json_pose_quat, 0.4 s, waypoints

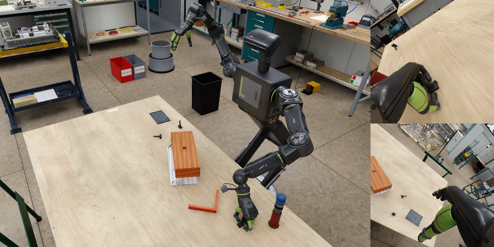R 308 -382 521, 0 0 -100, 100 0 0, 96, tips 15 -12 123, 21 106 124, 4 106 125, -13 107 122, -28 104 102. L 525 473 -3, 19 -1 -98, -5 -100 0, 18, tips 16 -24 106, 17 -70 108, 6 -43 74, -10 -41 66, -21 -39 60. Base. Camera 1194 1019 1103, -45 -69 -56, -84 54 2
{"right": {"position": [0.308, -0.382, 0.521], "rotation": [0.001, -0.707, -0.707, 0.000], "gripper": 0.096, "thumb": [0.015, -0.012, 0.123], "index": [0.021, 0.106, 0.124], "middle": [0.004, 0.106, 0.125], "ring": [-0.013, 0.107, 0.122], "little": [-0.028, 0.104, 0.102]}, "left": {"position": [0.525, 0.473, -0.003], "rotation": [0.003, 0.995, -0.025, 0.094], "gripper": 0.018, "thumb": [0.016, -0.024, 0.106], "index": [0.017, -0.070, 0.108], "middle": [0.006, -0.043, 0.074], "ring": [-0.010, -0.041, 0.066], "little": [-0.021, -0.039, 0.060]}, "base": [0.000, 0.000, 0.000]}

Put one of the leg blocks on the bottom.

{"right": {"position": [0.309, -0.382, 0.521], "rotation": [0.001, -0.707, -0.707, -0.001]}, "left": {"gripper": 0.009, "thumb": [0.017, -0.029, 0.106], "index": [0.018, -0.061, 0.108], "little": [-0.021, -0.039, 0.059]}}
